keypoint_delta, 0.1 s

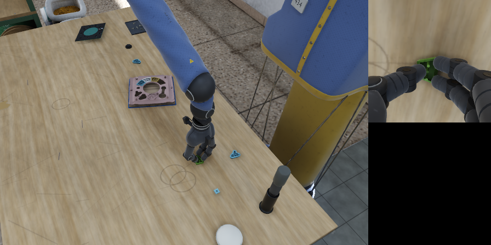R 63 907 634, 0 100 0, 79 0 61, 8, tips 0 -17 177, 15 14 179, -15 14 179. Base. Camera 1696, 1 75 66, 100 -1 0

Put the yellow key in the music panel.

R500499500506500506493500496t500508497i500494497m500494497 B500500500
